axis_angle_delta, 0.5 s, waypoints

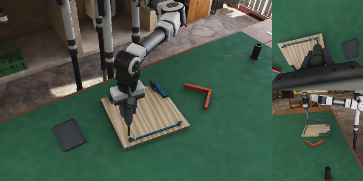R 485 -608 175, 0 0 -100, -64 -77 0, 35. Base. Camera 825 -1199 896, -34 66 -67, 89 46 0

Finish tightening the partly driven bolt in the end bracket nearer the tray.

position: -0.1 0.0 -0.1; rotation: -0.81 -0.59 0.01 0.2; gripper: 0.0
base: 0.0 0.0 0.0
